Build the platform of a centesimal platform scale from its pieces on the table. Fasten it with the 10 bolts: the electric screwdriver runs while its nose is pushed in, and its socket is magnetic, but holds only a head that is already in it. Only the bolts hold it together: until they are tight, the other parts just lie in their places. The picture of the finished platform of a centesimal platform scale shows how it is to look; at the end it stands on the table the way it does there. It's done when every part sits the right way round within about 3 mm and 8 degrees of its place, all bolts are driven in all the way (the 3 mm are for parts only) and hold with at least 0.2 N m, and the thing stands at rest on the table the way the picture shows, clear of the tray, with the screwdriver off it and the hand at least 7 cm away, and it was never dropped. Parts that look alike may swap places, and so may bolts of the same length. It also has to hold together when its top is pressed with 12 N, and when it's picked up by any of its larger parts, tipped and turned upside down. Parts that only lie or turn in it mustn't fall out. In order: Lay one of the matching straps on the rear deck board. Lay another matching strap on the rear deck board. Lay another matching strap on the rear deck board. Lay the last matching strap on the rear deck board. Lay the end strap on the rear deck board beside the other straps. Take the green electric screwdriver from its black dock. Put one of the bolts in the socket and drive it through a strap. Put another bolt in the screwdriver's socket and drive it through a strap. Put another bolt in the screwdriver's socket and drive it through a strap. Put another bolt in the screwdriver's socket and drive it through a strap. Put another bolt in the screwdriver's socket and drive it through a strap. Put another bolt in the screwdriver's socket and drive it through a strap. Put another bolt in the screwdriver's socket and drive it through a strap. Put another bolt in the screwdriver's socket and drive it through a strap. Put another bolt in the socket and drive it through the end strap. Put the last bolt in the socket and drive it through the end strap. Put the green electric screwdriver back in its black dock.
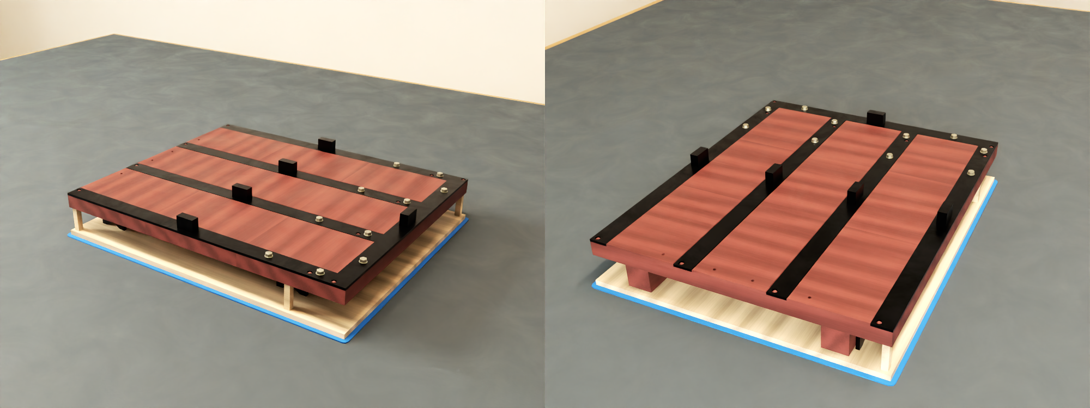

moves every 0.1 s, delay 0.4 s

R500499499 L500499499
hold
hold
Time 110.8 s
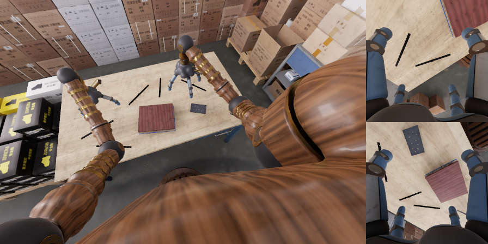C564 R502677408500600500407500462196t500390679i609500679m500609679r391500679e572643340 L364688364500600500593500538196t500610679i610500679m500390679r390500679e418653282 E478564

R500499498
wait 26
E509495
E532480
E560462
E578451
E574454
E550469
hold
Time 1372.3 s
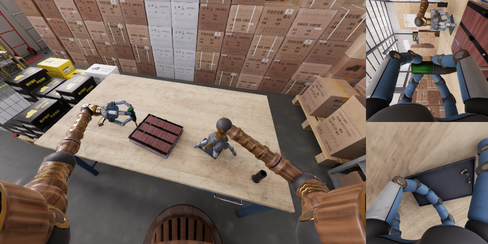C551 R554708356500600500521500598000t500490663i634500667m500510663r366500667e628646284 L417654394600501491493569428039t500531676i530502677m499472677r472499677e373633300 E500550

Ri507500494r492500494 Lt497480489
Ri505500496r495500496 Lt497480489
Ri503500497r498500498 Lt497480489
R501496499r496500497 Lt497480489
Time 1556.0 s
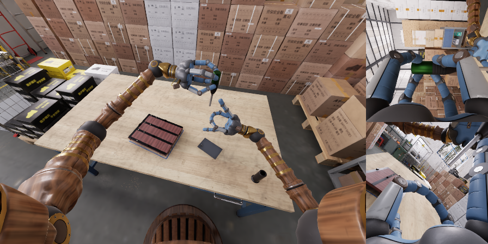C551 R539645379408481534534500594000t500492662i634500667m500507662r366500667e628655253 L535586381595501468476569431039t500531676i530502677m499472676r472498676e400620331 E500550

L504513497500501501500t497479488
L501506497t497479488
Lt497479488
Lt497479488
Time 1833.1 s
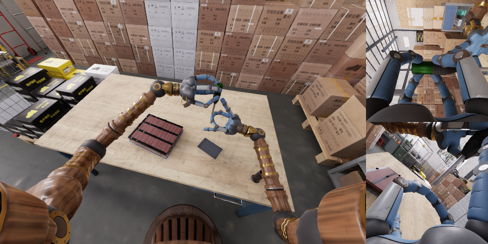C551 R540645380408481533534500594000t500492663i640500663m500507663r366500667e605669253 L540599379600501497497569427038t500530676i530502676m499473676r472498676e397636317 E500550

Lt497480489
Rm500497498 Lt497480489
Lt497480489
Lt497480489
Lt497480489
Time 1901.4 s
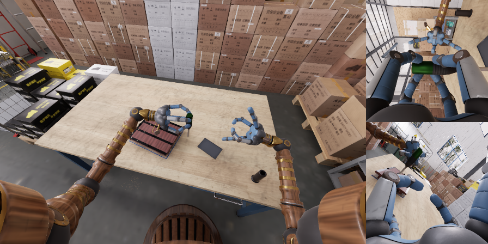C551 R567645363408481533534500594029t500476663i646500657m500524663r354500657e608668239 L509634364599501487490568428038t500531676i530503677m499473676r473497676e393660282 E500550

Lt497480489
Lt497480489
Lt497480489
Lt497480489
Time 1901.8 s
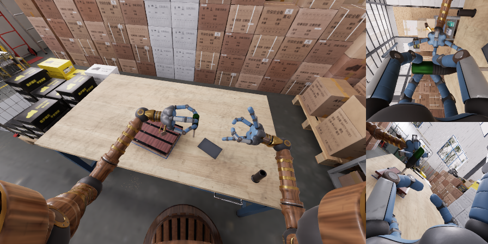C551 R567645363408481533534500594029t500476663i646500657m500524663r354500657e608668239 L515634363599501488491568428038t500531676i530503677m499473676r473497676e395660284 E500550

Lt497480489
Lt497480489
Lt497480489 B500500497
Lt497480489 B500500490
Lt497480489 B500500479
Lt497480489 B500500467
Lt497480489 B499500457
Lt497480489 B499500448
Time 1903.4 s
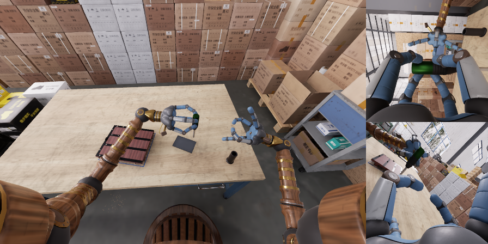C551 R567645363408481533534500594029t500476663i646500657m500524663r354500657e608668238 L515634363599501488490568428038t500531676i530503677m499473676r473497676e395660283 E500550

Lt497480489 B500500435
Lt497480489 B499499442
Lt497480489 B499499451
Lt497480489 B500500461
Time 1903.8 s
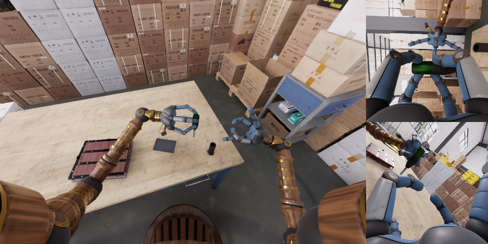C551 R567645363408481533534500594029t500476663i646500657m500524663r354500657e608668241 L515634363599501488490568428038t500531676i530503677m499473676r473497676e394660281 E500550

Lt497480489 B500500472
Lt497480489 B500500483
Lt497480489
Lt497480489
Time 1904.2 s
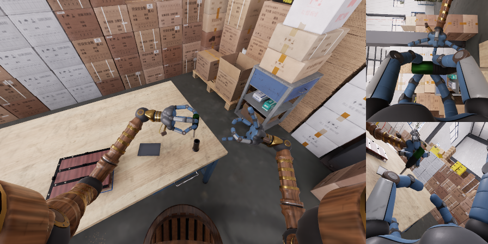C551 R567645363408481533534500594029t500476663i646500657m500524663r354500657e608668240 L515634363599501488490568428038t500531676i530503677m499473676r473497676e394660282 E500550

Lt497480489
Lt497480489
Lt497480489
Lt497480489
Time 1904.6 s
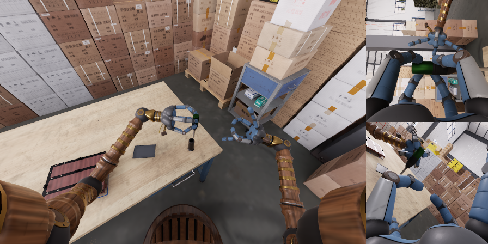C551 R567645363408481533534500594029t500476663i646500657m500524663r354500657e608668238 L515634363599501488491568428038t500531676i530503677m499473676r473497676e395660284 E500550

Lt497480489
Lt497480489
Lt497480489
Lt497480489
Lt497480489
Lt497480489
Lt497480489
Lt497480489
Lt497480489
Lt497480489
Lt497480489
Lt497480489
Lt497480489
Lt497480489
Lt497480489
Lt497480489
Lt497480489
Lt497480489
Lt497480489
Lt497480489
Lt497480489
Lt497480489
Lt497480489
Lt497480489
Lt497480489
Lt497480489
Lt497480489
Lt497480489
Lt497480489
Lt497480489
Lt497480489
Lt497480489
Lt497480489
Lt497480489
Lt497480489
Lt497480489
Lt497480489
Lt497480489
Lt497480489
Lt497480489
Lt497480489
Lt497480489
Lt497480489
Lt497480489
Lt497480489
Lt497480489
L499501499t497480489
L498507499t497480489
L497513498t497480489m519530481
L496515498t497480489
L495515498t497480489
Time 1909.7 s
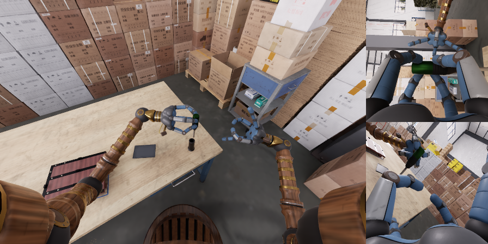C551 R567645363408481533534500594029t500476663i646500657m500524663r354500657e608668239 L515634363599501488491568428038t500531676i530503677m499473676r473497676e395660283 E500550

L496519499t497480489
L497524499t497480489e504504495
L499528499t497480489
L500531498t497480489
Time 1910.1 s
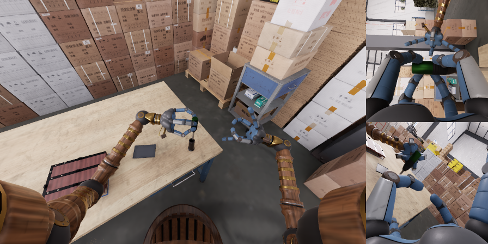C551 R567645363408481533534500594029t500476663i646500657m500524663r354500657e608668239 L514640363599500488491568428038t500531676i530503677m499473676r473497676e397662281 E500550

L501532498t497480489e507504495
L500530499t497480489
L499526499t497480489
L499520498t497480489
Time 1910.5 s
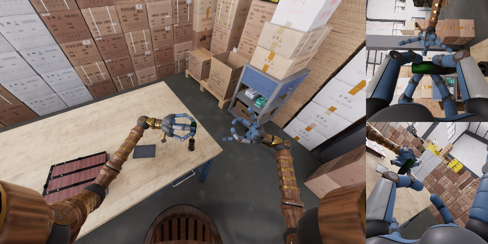C551 R567645363408481533534500594029t500476663i646500657m500524663r354500657e608668239 L513653362599500488491568428038t500531676i530503677m499473676r473497676e401666276 E500550

L499513499t497480489
L498507499t497480489
Lt497480489
Lt497480489
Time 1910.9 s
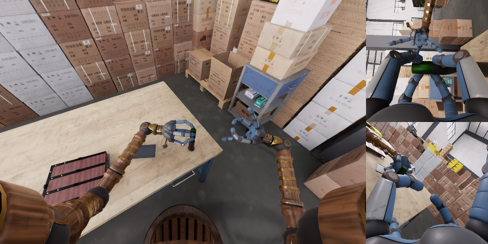C551 R567645363408481533534500594029t500476663i646500657m500524663r354500657e608668239 L513665362599500488491568428038t500530676i530502677m499473676r473497676e404668274 E500550

Lt497480489
Lt497480489
Lt497480489
Lt497480489
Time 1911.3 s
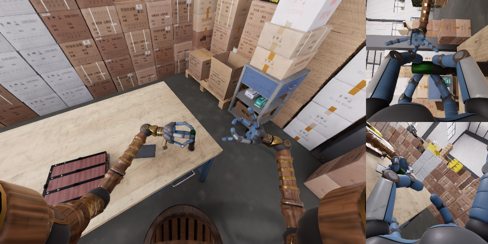C551 R567645363408481533534500594029t500476663i646500657m500524663r354500657e608668239 L513668362599501488491568428038t500530676i530502677m499473676r473497676e404668274 E500550

Lt497480489m519530480
L500499499t498483491i473485484m514526484r525516485
Lt499494497i489495496m504510496r510505496
Lt500501500i501500500m500499500r499500500
Lt500501500
Lt500501500i502499500m501498500r499501500
Lt500502500i502498500m502498500r498501500
Lt500506500i506498500m502493500r494502500
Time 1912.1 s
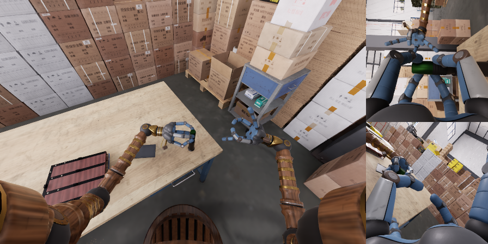C551 R567645363408481533534500594029t500476663i646500657m500524663r354500657e608668239 L513668362599501488490568428039t500531676i530503677m498472677r472497677e404668274 E500550

Lt500515501i515497501m503483501r483503501
Lt500522502i524496501m503475501r474504501
Lt500516502i519498502m501481502r479502502
Lt500507501i510499501r489501501
Lr498500501
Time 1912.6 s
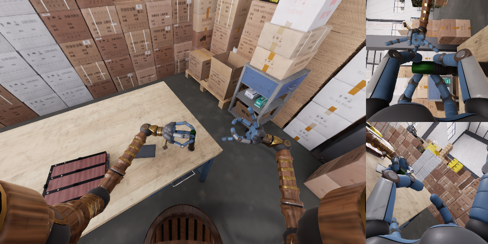C551 R567645363408481533534500594029t500476663i646500657m500524663r354500657e608668239 L513667363599501488491568428047t500535676i533503677m498469677r469496677e404668274 E500550

hold
hold
hold
hold
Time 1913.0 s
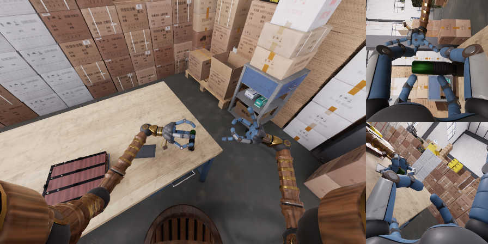C551 R567645363408481533534500594029t500476663i646500657m500524663r354500657e608668239 L513667363599501488491568428090t500555679i555500679m500445679r445500679e404668274 E500550

hold
L492500500
L484500501e492497501
L474499502
L466499503
L466499503e487495500
L471500503
L478500502
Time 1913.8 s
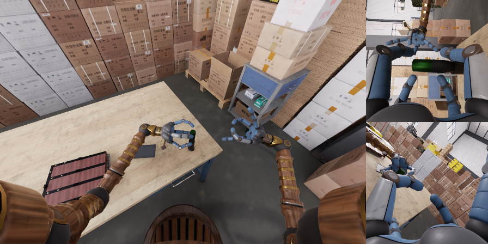C551 R567645363408481533534500594029t500476663i646500657m500524663r354500657e608668239 L508668363599501488491568428090t500555679i555500679m500445679r445500679e402667273 E500550

L484499501
L492499500
hold
hold
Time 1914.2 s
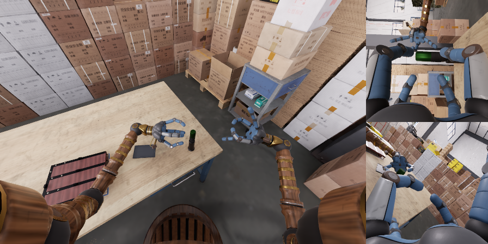C551 R567645363408481533534500594029t500476663i646500657m500524663r354500657e608668239 L495668365599501488491568428090t500555679i555500679m500445679r445500679e397666272 E500550

hold
L499499499
hold
hold
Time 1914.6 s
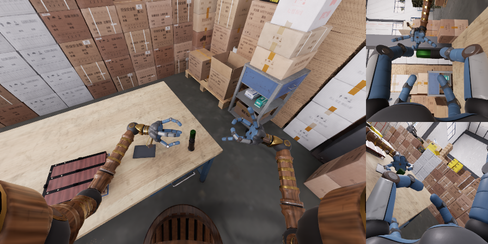C551 R567645363408481533534500594029t500476663i646500657m500524663r354500657e608668239 L492668365599501488491568428090t500554679i555500679m500445679r445500679e397665272 E500550

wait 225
R499498499 L500498499
R499493499e501493501 L500493499e498492502
R500485499e501485501 L499485499e498484502
R500478498e500478501 L499478499e499477502
R499474498e500473501 L500474498e500473502
R499471499e500469502 L500471499e501469501
R499470499e499467502 L499471499e501467501
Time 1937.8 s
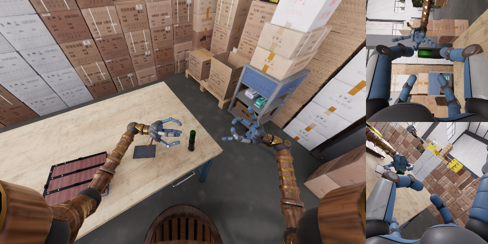C551 R567644363408481533534500594029t500476663i646500657m500524663r354500657e609669239 L492667365599500488491568428090t500554679i555500679m500445679r445500679e396666272 E500550

R499472499e498467502 L499473499e502467501
R500478499e496470501 L499478499e504470500
R500485499e495475501 L500485499e505475500
R500492499e496484501 L500492499e504484500
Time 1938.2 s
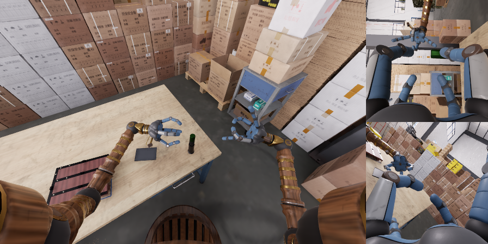C551 R567642363408481533534500594029t500476663i646500657m500524663r354500657e609667239 L492665365599501488490568428090t500554679i555500679m500445679r445500679e395664273 E500550

hold
hold
R499499499
L499499499
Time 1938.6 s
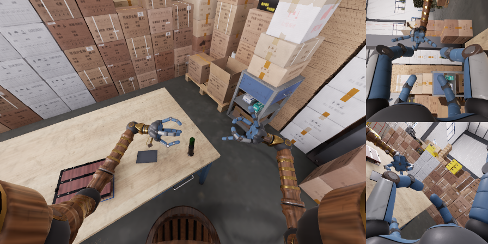C551 R567644363408481533534500594029t500476663i646500657m500524663r354500657e609669239 L492667365599501488491568428090t500554679i555500679m500445679r445500679e396666273 E500550

hold
hold
hold
hold
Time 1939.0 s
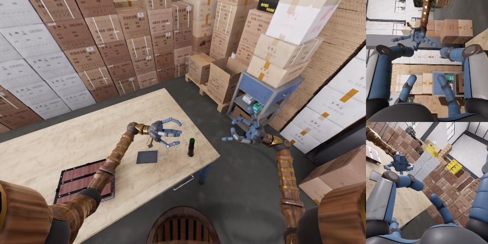C551 R567645363408481533534500594029t500476663i646500657m500524663r354500657e608668239 L492668365599501488491568428090t500554679i555500679m500445679r445500679e396665272 E500550

hold
hold
hold
hold
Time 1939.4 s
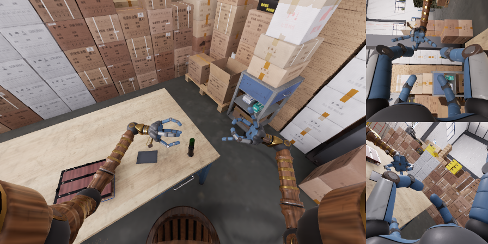C551 R567645363408481533534500594029t500476663i646500657m500524663r354500657e608668239 L492668365599501488491568428090t500554679i555500679m500445679r445500679e396665272 E500550

hold
hold
hold
hold
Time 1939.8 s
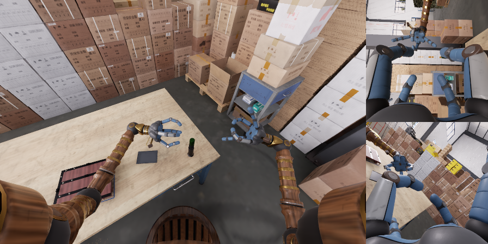C551 R567645363408481533534500594029t500476663i646500657m500524663r354500657e608668239 L492668365599501488491568428090t500554679i555500679m500445679r445500679e396665272 E500550

done
